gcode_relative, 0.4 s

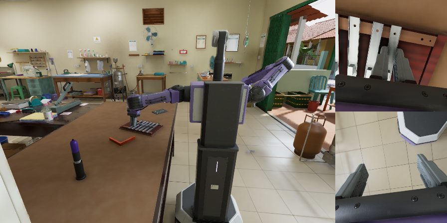R 373 -330 177, -43 0 -90, 0 100 0, 94. L 211 623 37, -20 7 -98, 35 94 0, 16. Base. Camera -1005 211 581, 94 9 -33, 10 -100 0

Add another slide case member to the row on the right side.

T2 G91 G1 X0.0 Y0.0 Z0.0 A-0.2 B-0.2 C0.0 S30.8
